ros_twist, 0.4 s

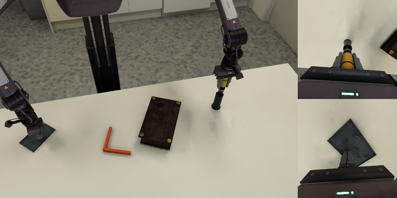R 401 -353 28, 0 0 -100, -98 -20 0, 2. L 393 556 171, 0 0 -100, 0 -100 0, 30. Base. Camera 1161 30 1100, -63 13 -77, 21 98 -1

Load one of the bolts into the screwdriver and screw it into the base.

right_twist: {linear: {x: 0.002, y: 0.018, z: 0.101}, angular: {x: 0.19, y: -0.09, z: 0.59}}
right_gripper: {position: 0.000}
left_twist: {linear: {x: 0.001, y: 0.000, z: 0.125}, angular: {x: 0.00, y: 0.00, z: 0.00}}
left_gripper: {position: 0.000}
cmd_vel: {linear: {x: 0.000, y: 0.000}, angular: {z: 0.000}}
